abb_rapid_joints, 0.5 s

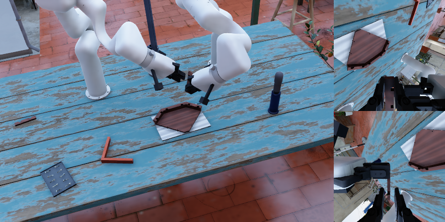R joints 66 -17 -30 141 56 32 25, 404 5 255, 8 74 -67, -52 -54 -66, 21. L joints 71 43 -75 99 69 114 151, 454 49 217, -52 -54 -67, -9 -74 67, 18. Camera 1536 -288 1113, -73 15 -67, 27 96 -7
T_ROB_R: MoveAbsJ [66.2,-17.2,-29.8,141.3,56.2,31.8,24.8], vmax, fine, tool0;
T_ROB_R: g_MoveTo 20.8;
T_ROB_L: MoveAbsJ [71.4,42.8,-75.2,99.4,69.2,114.3,150.6], vmax, fine, tool0;
T_ROB_L: g_MoveTo 18.3;

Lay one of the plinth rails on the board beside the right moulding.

T_ROB_R: MoveAbsJ [67.0,-16.1,-30.0,141.0,58.1,31.1,23.5], vmax, fine, tool0;
T_ROB_L: MoveAbsJ [71.4,42.7,-75.3,99.4,69.1,114.3,150.6], vmax, fine, tool0;
T_ROB_L: g_MoveTo 0.4;
